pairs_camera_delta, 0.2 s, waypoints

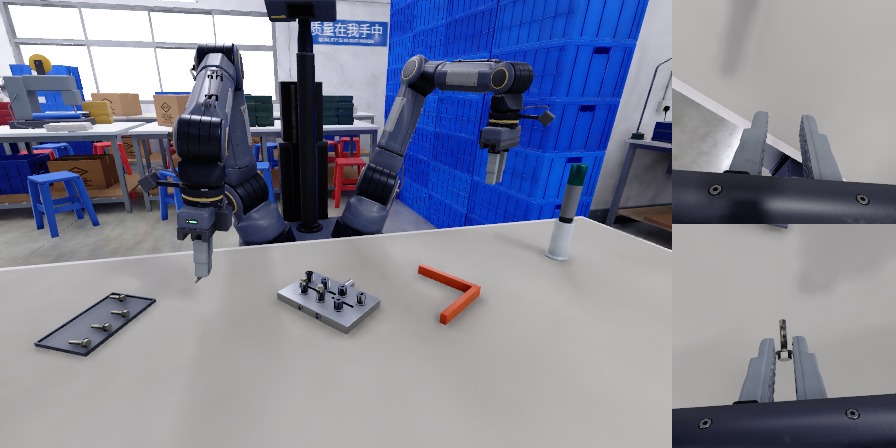R -235 76 612, -12 93 35, -6 -35 93, 14. L 385 -112 841, -1 94 35, -72 24 -65, 25. Base. Camera 369, 0 -93 -36

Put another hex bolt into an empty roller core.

R: position x=+52 y=-11 z=+13 rotation rx=+1.2 ry=+0.7 rz=-11.0 grip=-14 | L: position x=-1 y=+0 z=+0 rotation rx=+0.0 ry=+0.4 rz=-0.1 | base forward=+0 left=-1 turn_left=+0.0
